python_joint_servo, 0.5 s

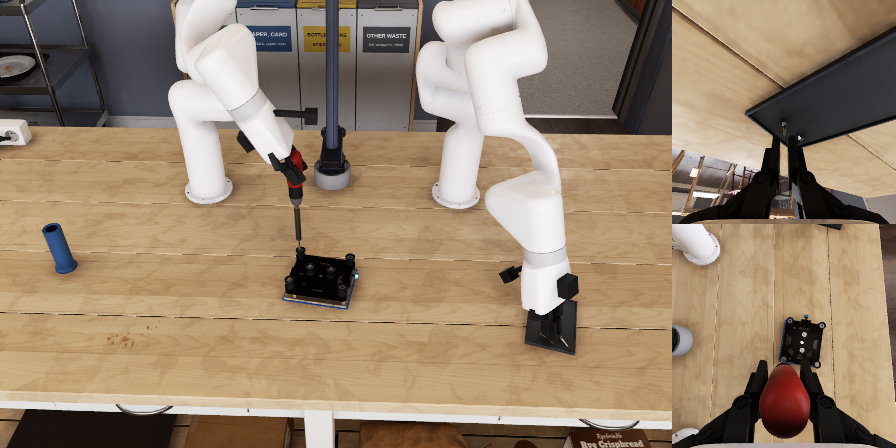R joints -3 -32 28 142 49 63 92, 350 -58 270, 1 51 -86, 100 0 1, 34. L joints 31 23 -40 135 18 11 -161, 551 454 49, 25 22 -94, -65 76 0, 8. Camera 1351 71 936, -78 -4 -63, -4 100 -1
right.servo_j([-0.045, -0.555, 0.496, 2.470, 0.847, 1.093, 1.603])
right.gripper.move(0.034)
left.servo_j([0.539, 0.407, -0.697, 2.361, 0.313, 0.190, -2.819])
left.gripper.move(0.008)

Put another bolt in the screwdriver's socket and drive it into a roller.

right.servo_j([-0.044, -0.553, 0.499, 2.467, 0.847, 1.091, 1.606])
right.gripper.move(0.000)
left.servo_j([0.536, 0.408, -0.695, 2.363, 0.316, 0.184, -2.819])
left.gripper.move(0.009)
